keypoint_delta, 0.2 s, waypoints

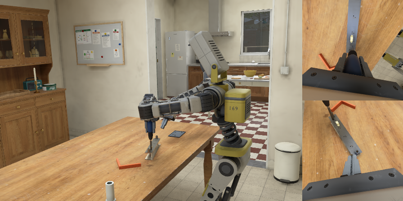R 60 592 2009, -45 77 -45, -82 -16 54, 2. L -25 542 1761, 0 100 0, 94 0 -34, 36. Base. Camera 1481, -1 19 98, 100 4 0

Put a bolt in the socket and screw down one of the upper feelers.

R482528467474469481483473480 L500503500490501503509501497 B500500500
